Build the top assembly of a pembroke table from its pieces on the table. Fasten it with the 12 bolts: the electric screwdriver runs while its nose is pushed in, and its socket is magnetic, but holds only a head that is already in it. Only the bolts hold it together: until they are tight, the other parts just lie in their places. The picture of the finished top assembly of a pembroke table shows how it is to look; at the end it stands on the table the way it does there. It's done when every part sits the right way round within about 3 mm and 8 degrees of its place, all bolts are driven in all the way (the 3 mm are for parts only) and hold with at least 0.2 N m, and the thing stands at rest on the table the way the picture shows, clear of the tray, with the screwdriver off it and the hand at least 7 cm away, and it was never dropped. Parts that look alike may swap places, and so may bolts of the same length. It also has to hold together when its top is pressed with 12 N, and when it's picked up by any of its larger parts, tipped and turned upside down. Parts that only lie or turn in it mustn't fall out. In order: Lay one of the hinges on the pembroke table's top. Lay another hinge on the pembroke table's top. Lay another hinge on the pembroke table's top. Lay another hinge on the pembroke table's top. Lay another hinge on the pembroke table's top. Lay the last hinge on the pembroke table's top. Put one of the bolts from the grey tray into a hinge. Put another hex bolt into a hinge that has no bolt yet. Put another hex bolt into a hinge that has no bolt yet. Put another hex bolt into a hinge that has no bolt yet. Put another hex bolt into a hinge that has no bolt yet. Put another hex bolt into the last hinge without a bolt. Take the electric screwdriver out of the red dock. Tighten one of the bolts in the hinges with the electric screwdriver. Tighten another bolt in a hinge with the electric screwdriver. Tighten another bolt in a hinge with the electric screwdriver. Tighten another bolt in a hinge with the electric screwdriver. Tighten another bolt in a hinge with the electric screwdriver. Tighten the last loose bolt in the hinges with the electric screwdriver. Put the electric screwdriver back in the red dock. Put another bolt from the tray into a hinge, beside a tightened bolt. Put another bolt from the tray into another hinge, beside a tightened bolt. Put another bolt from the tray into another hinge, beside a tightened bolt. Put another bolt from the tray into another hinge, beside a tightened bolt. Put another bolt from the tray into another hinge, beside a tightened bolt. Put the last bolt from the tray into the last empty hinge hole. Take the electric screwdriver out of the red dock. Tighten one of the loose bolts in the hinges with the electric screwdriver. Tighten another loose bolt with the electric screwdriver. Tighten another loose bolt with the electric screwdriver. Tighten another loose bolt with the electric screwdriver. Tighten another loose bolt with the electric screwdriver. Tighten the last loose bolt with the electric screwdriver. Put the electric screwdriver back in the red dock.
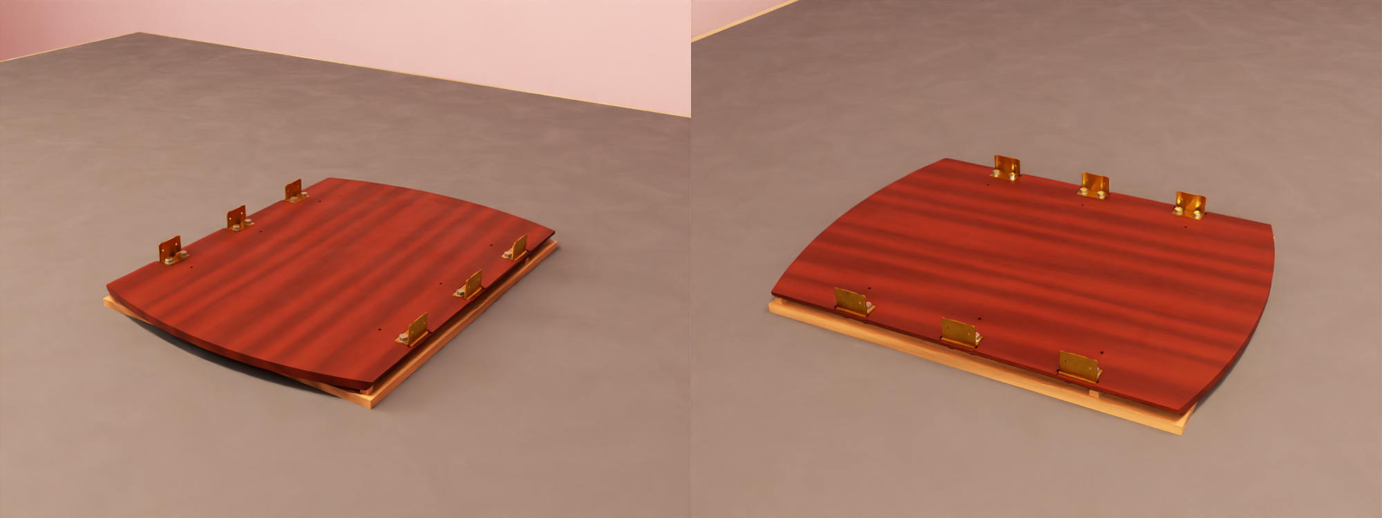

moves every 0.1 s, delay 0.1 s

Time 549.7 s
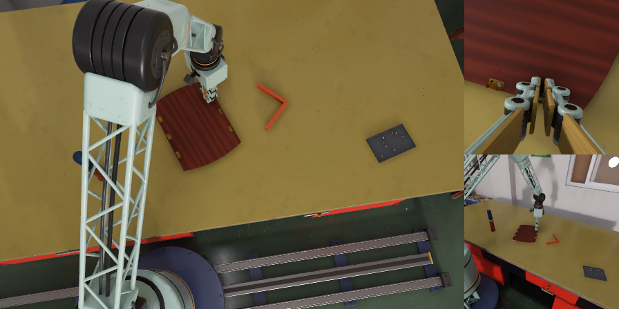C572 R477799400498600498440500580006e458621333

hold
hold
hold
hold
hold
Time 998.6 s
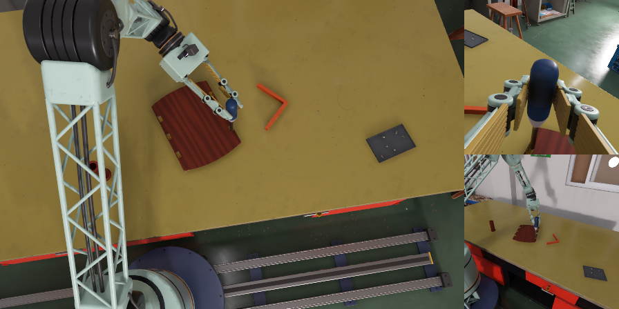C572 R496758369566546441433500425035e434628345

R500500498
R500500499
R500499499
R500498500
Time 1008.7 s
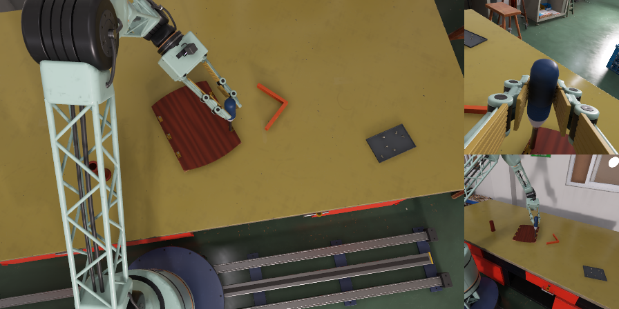C572 R496758370566546440433500426035e434628345

hold
R500500500
R500500500
R500501500
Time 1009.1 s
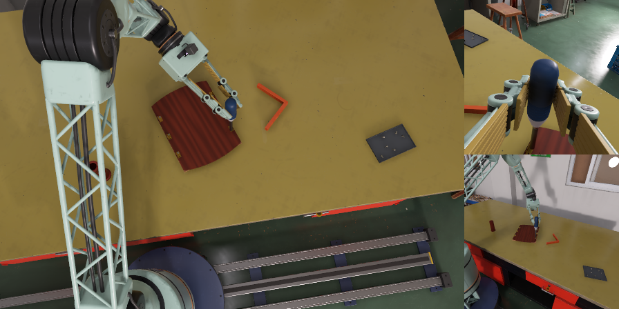C572 R496758370566546441433500425035e434628345

hold
R500500501
hold
hold
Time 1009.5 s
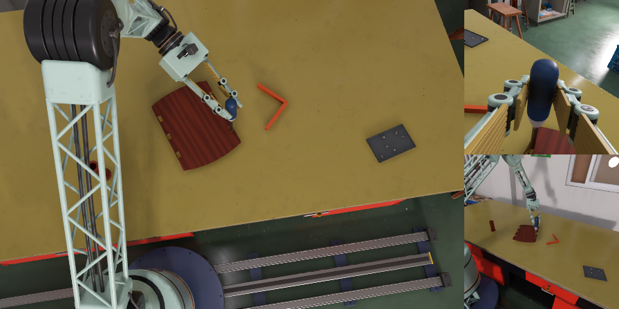C572 R496759370566546441433500425035e434629345

hold
R499499500
R499499499
hold
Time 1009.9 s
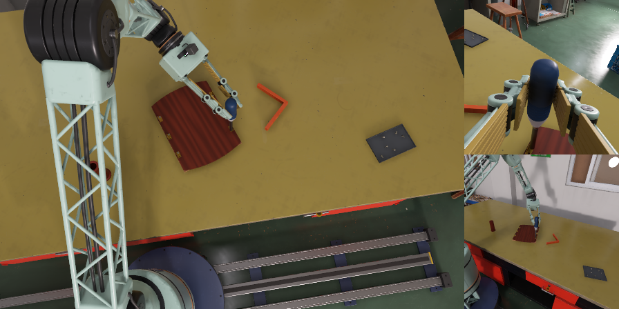C572 R496759370566546441433500425035e434629345

R501500499
R501500499
R502499499
hold
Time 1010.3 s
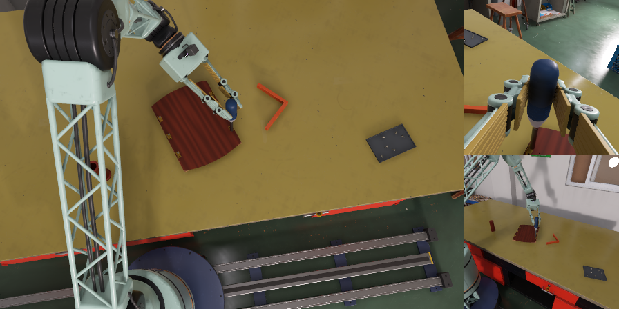C572 R496759370566546441433500425035e434628345

hold
hold
R499500501
hold
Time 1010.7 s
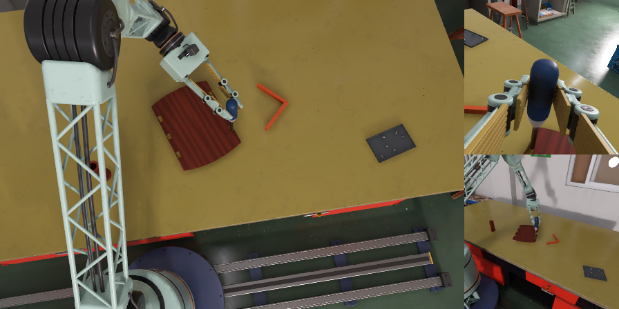C572 R497759370566546441433500425035e435628345

hold
R500499500
hold
hold
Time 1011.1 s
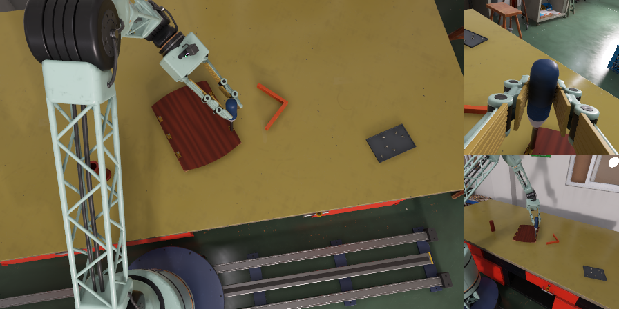C572 R496759370566546441433500425035e434628345

hold
hold
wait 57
R500500500
R500501500
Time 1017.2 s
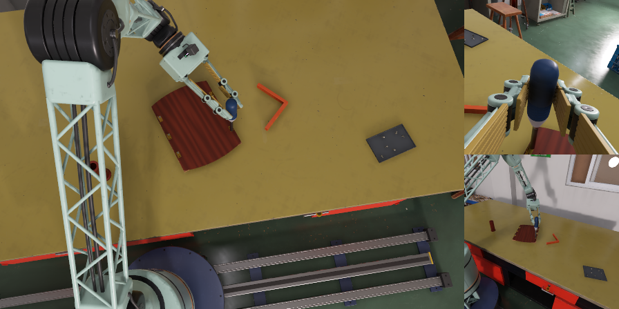C572 R496759370566546441433500425035e434628345

R500501500
R500502500
hold
R500503500
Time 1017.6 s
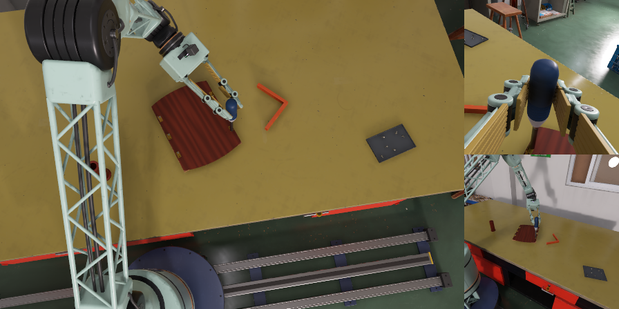C572 R496759370566546441433500425035e434629345

R500503500
R500504500
hold
R500503500
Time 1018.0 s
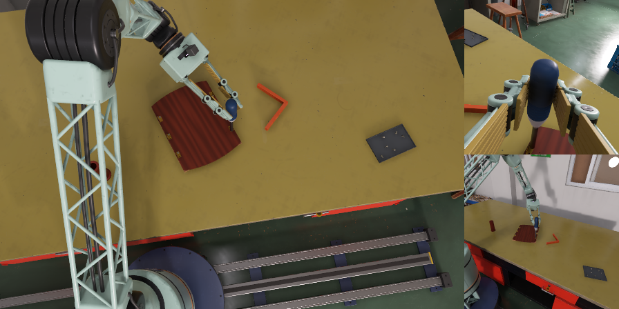C572 R496760370566546441433500425035e434629346

hold
R500503500
hold
R500503500
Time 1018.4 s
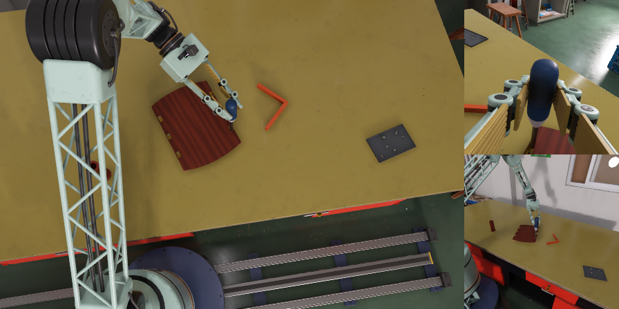C572 R496760370566546441433500425035e434629346

hold
R500504500
hold
hold
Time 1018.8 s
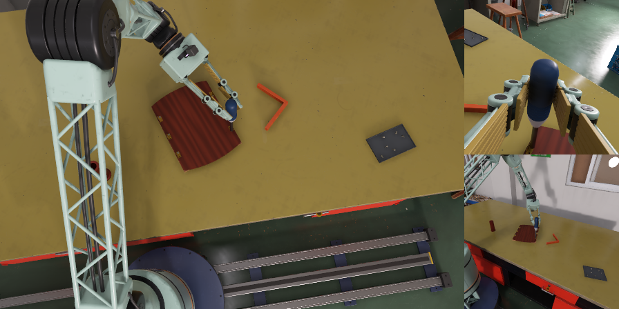C572 R496760370566546441433500425035e434630346

hold
hold
R501504500
hold
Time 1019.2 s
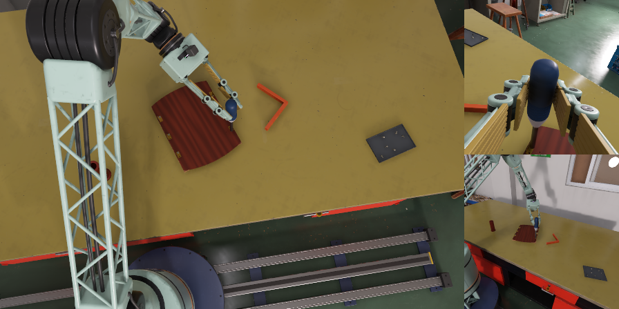C572 R496760370566546441433500425035e434630346

hold
hold
hold
hold
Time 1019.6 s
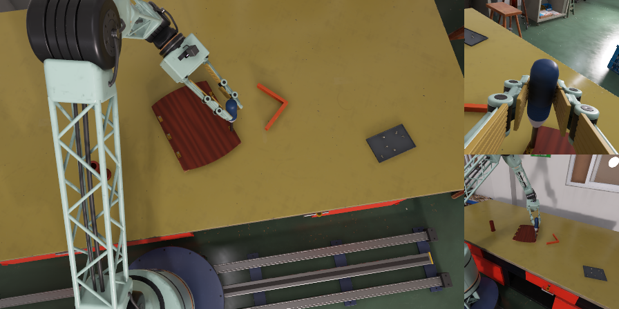C572 R496760370566546441433500425035e434630346

R500503500
hold
hold
hold
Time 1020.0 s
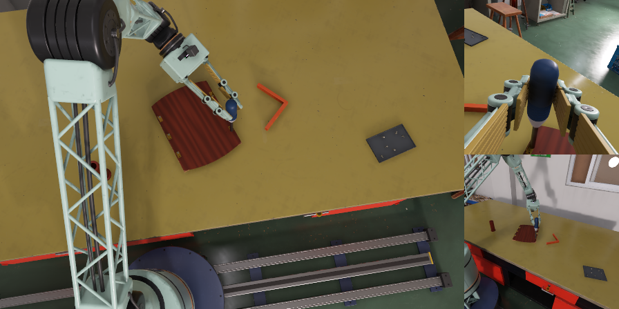C572 R496761370566546441433500425035e434630346

hold
hold
R500503499
hold
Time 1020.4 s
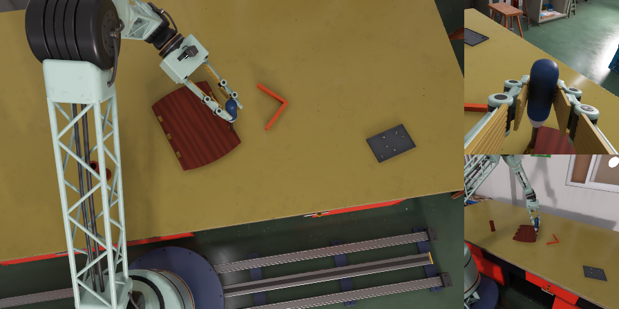C572 R496761370567546441434500425035e434630346

hold
hold
hold
hold
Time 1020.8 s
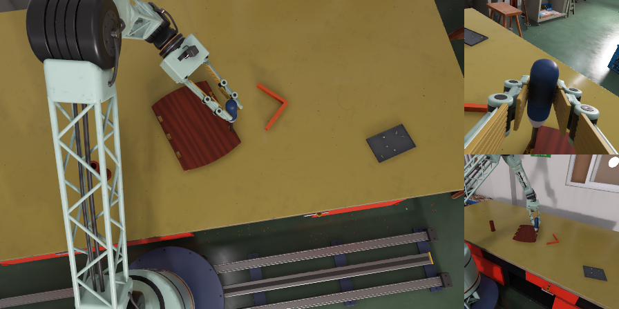C572 R496761370566546441433500425035e434630346

hold
hold
hold
hold
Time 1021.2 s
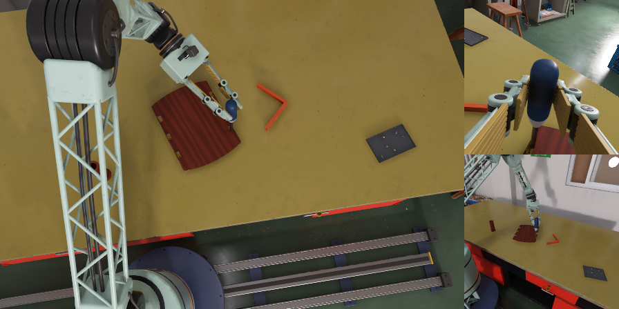C572 R496761370566546441433500425035e434630346

hold
hold
hold
hold
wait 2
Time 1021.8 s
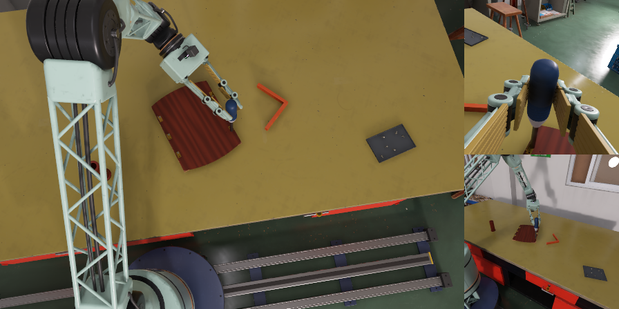C572 R496761370566546441433500425035e434630346

hold
hold
hold
hold
hold
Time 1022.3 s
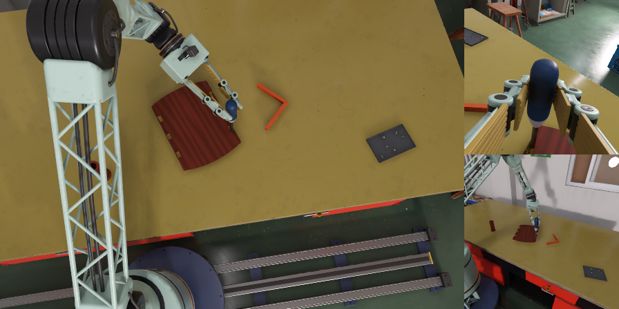C572 R496761370566546441433500425035e434630346

hold
hold
hold
hold
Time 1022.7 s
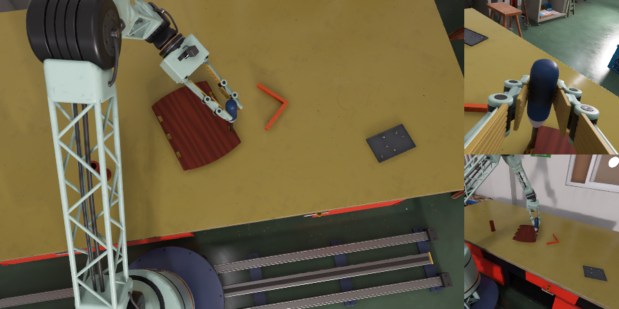C572 R496761370566546441433500425035e434630346

hold
hold
hold
hold
hold
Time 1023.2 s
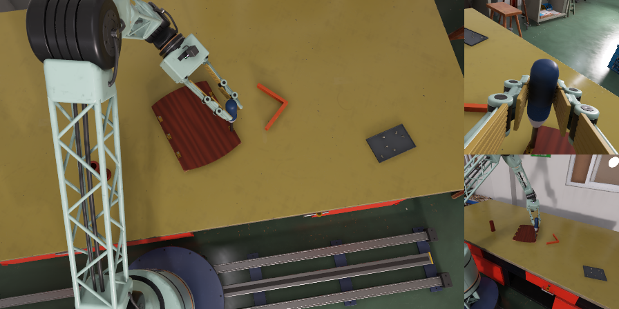C572 R496761370566546441433500425035e434630346

hold
hold
hold
hold
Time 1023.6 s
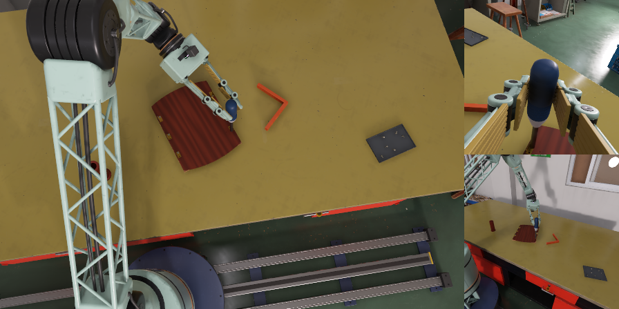C572 R496761370566546441433500425035e434630346

hold
hold
hold
hold
